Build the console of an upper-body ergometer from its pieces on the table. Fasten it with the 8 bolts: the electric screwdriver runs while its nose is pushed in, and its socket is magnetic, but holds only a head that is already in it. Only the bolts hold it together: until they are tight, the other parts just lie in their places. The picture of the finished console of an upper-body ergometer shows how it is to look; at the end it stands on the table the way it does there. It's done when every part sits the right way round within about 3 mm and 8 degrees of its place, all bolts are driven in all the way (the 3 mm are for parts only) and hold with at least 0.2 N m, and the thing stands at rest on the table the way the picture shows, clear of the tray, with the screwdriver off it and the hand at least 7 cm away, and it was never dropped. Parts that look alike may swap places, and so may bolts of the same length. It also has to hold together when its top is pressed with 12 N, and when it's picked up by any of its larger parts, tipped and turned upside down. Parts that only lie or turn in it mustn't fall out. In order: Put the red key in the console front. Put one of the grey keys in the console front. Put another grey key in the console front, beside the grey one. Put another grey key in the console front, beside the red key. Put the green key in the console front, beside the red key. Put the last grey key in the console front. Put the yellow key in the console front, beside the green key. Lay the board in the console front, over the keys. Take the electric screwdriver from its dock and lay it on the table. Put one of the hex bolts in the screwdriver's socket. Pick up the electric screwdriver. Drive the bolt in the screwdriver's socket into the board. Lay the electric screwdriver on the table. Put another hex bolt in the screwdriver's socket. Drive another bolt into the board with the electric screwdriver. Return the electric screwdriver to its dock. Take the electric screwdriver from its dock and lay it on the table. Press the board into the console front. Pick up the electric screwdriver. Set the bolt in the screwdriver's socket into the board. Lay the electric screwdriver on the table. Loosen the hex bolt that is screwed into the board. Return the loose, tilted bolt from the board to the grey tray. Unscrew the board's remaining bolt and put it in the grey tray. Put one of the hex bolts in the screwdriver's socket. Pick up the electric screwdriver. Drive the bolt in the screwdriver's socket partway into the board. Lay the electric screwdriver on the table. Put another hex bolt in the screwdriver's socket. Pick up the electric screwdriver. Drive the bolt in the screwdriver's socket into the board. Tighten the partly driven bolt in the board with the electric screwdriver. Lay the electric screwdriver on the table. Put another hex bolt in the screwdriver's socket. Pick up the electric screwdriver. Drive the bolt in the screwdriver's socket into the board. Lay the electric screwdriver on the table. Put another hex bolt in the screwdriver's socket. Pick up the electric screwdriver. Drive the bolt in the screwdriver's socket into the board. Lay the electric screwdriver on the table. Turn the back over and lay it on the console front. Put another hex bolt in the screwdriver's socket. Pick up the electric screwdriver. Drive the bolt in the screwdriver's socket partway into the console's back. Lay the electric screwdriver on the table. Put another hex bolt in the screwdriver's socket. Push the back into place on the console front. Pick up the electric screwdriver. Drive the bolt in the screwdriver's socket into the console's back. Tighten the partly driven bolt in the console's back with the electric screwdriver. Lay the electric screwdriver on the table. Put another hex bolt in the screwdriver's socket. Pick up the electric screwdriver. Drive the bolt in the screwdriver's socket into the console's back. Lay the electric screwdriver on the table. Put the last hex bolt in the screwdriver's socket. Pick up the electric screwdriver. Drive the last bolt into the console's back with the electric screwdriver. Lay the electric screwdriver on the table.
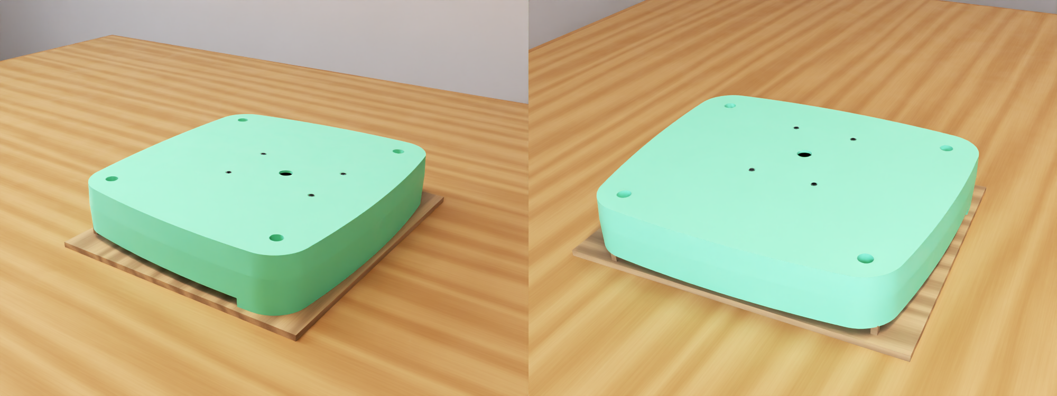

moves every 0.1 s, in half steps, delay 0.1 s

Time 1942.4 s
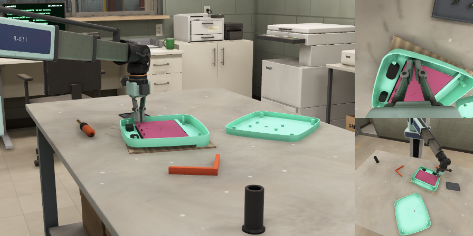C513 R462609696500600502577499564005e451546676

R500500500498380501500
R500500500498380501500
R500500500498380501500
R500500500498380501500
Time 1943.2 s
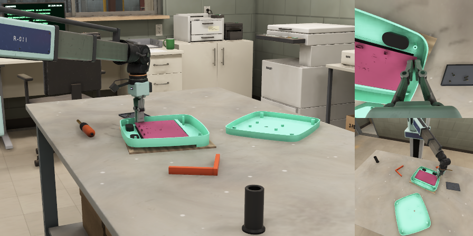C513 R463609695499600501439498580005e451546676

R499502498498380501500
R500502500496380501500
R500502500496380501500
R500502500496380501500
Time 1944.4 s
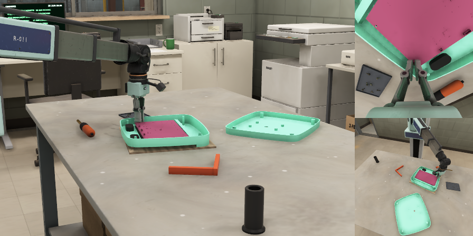C513 R464609697500600498458498409005e451546676

R502500499497380499500
R500500500499382498500
R500500500500408500500
R500500500500446500500
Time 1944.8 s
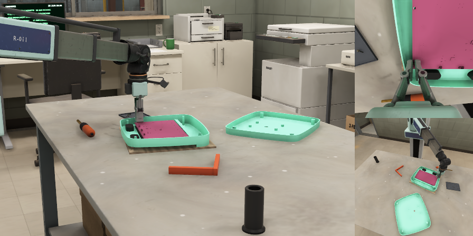C513 R464609698501600499537498407005e451546676

hold
hold
hold
hold
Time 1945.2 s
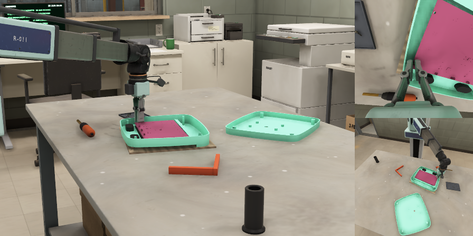C513 R463609698501600499558499418005e451545676

hold
hold
hold
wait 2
R500500500500500500514
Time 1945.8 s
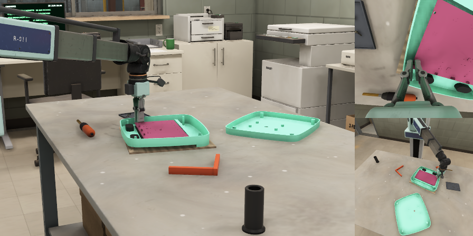C513 R463609698501600499557499418005e451545676

R500500500500500500503
hold
hold
hold
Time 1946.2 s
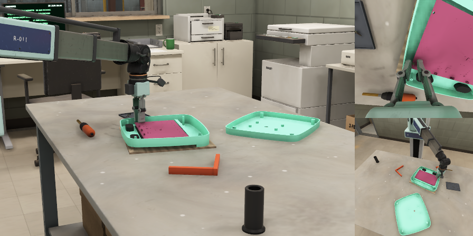C513 R463609698501600500557499418007e451545676

R502500499
R502496499500502500500
R500496500500530500500
R498498501500568500500
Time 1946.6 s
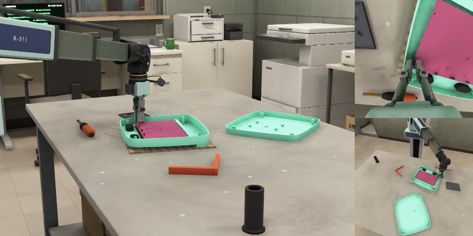C513 R463609698501600499557499418008e451545676

R498502501500600500500
R500502500502614499500
R500502500502618499500
R502500499502620499500
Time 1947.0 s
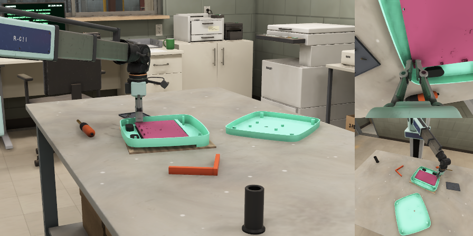C513 R464609698501600499503499400008e451545676

R502500499502620499500
R502500499502620499500
R500500500500620500500
R500500500500620500500
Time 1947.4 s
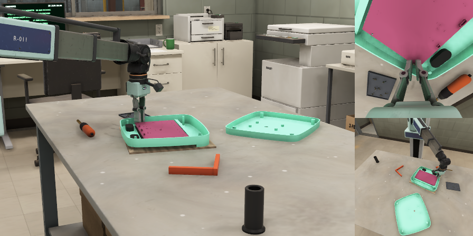C513 R465609697500600499444499417008e451545676

R500500500500620500500
R500500500501620497500
R500500500501620497500
R500500500502620499500
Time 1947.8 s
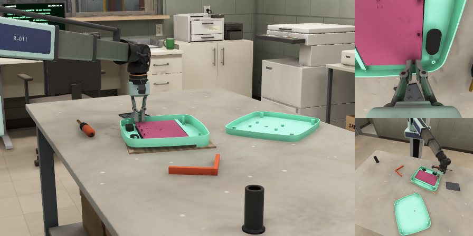C513 R465609696499600499401498484008e451545676

R500500500502620499500
R500500500502620499500
R500500500502620499500
R500500500502620499500
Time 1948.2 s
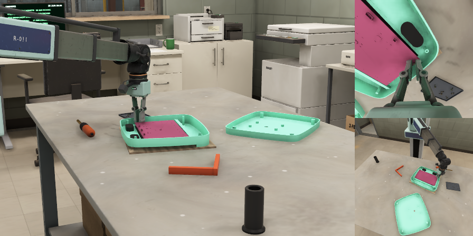C513 R464609695498600500415499553008e451545676

R500500500502620499500
R500500500502618499500
R500498500502618499500
R500498500502620499500
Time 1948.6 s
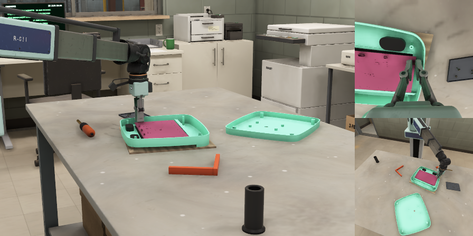C513 R463609695499600501470499595008e451545676

R500498500502620499500
R500500500502620499500
R500500500502620499500
R498502501502620499500
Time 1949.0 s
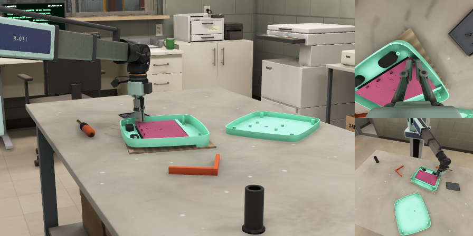C513 R462608696500600502540498591008e451545676

R498500501502620499500
R500500500502618499500
R502500499500592500500
R502502499500552500500
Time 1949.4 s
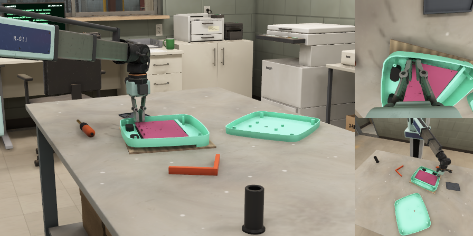C513 R462609697501600502590498543008e451545676

R500502500500520500500
R500502500500504500492
hold
R500502500500500500500
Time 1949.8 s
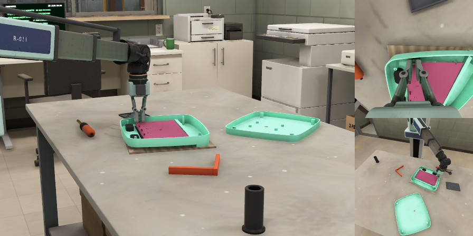C513 R462609697501600501596499529008e451545676

hold
hold
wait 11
R500502500500494500500
R500502500500460500500
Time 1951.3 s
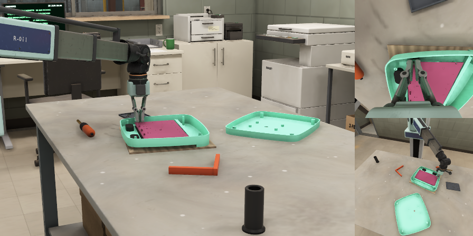C513 R462609697501600501596499529004e451545676

R500502500500422500500
R500502500498394501500
R500502500498384501500
R500502500498380501500
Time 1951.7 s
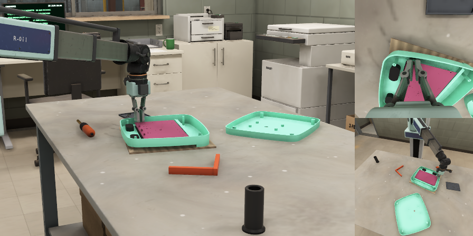C513 R462609696501600502579498561004e451545676

R500502500498380501500
R500502500498380501500
R500502500498380501500
R500502500498380501500
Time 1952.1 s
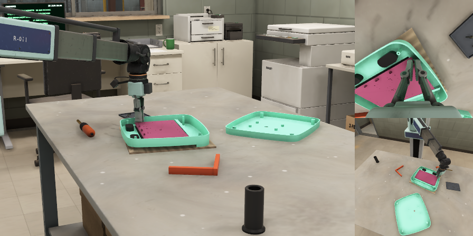C513 R462609695500600502520498598004e451545676

R500502500498380501500
R500502500498380501500
R500502500498380501500
R500502500496380501500
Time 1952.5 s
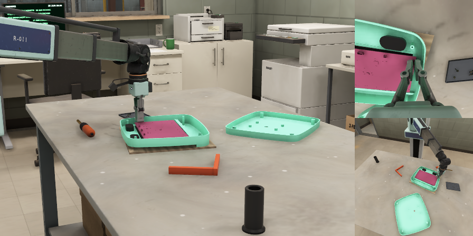C513 R463609695499600501450498587004e451545676

R499502498496380501500
R499502498498380501500
R499502498498378501500
R499502498498380501500
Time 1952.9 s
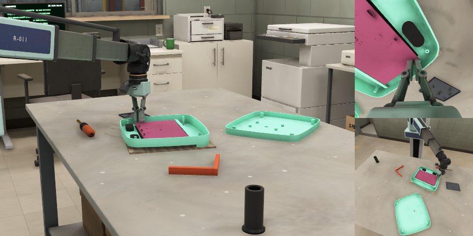C513 R464609695498600500406499533004e451545676

R501504502498380501500
R500504500498380501500
R500506500498380501500
R500506500498380501500
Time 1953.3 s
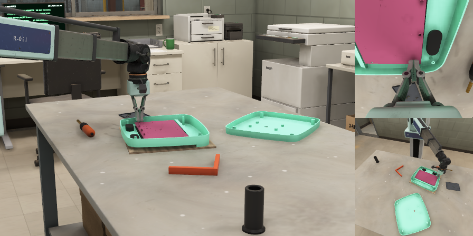C513 R465608696499600499404499471000e451545676

R501506502498380501500
R498506501498380501500
R498504501498380501500
R498504501498380501500
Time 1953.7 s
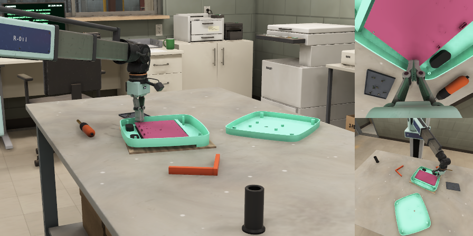C513 R465608697500600498455499411000e451545676

R498504501498380501500
R498504501498380501500
R498504501498386501500
R498504501498420501500
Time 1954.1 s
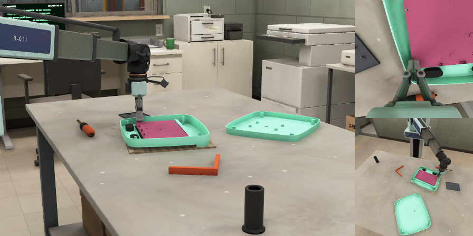C513 R464608698502600499525499403000e451545676

R500504500498458501500
hold
hold
hold
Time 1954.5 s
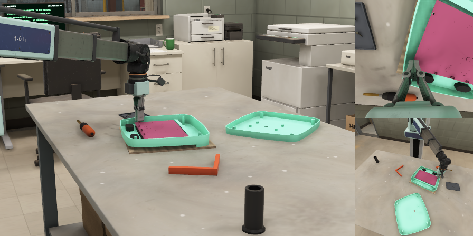C513 R463608698502600499557498418000e451545676

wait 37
R500502500
R500496500
R500494500
hold
hold
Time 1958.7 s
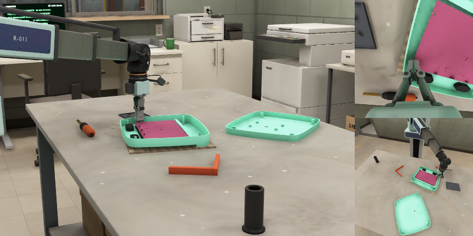C513 R464608698502600499557498418000e451545676

hold
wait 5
R500500500500500500514
R500500500500500500509
hold
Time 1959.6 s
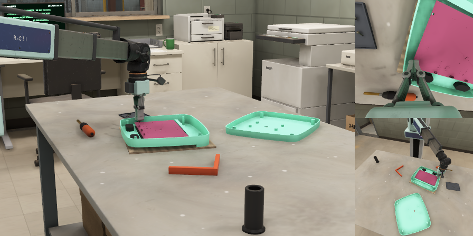C513 R463608698502600499557498418000e451544676

hold
R499502498
hold
hold
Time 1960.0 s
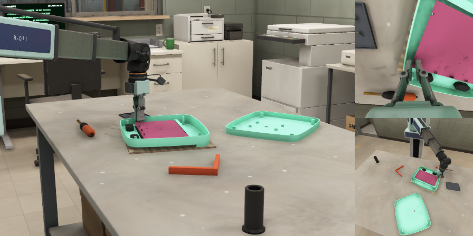C513 R463608698502600499557498418008e451544676

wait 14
R500504500
R500506500500504500500
R500506500500536500500
R500504500502574499500
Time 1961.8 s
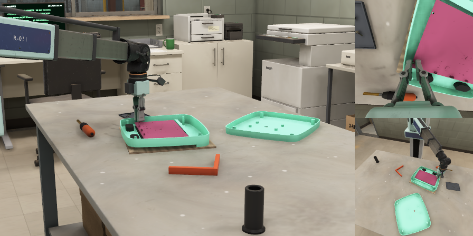C513 R463608698502600499557498418008e451545676

R500502500502604499500
R500502500502616499500
R501500502502618499500
R501500502502620499500
